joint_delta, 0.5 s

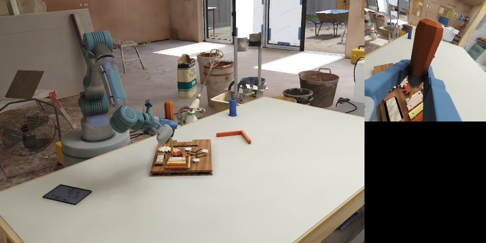R joints 18 35 97 61 91 44, 564 50 182, -4 94 -35, 100 5 0, 33. Torso joints 16. Base. Camera 1688 -878 713, -71 62 -34, 67 74 -5

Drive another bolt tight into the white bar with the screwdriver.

R502504500499500497486
